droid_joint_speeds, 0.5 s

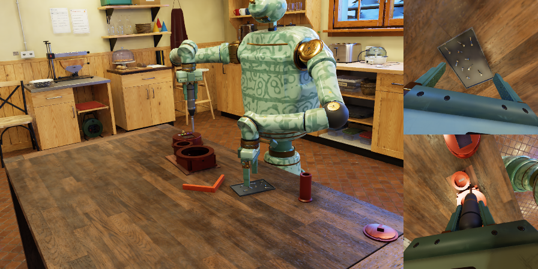R joints 90 51 -75 126 137 -125 48, 380 -200 300, 0 0 -100, -95 32 0, 36. L joints 44 47 -64 108 87 -103 32, 398 234 52, -1 -1 -100, 81 58 -1, 110. Torso joints 352. Base. Camera 1233 1223 615, -51 -81 -29, -83 55 -6

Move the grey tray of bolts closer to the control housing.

[0.00, 0.00, 0.00, 0.00, 0.00, 0.00, 0.00, 0.77, 0.07, -0.01, -0.03, -0.07, 0.04, 0.03, -1.77, 0.25, 0.000, 0.000, 0.000, 0.000]
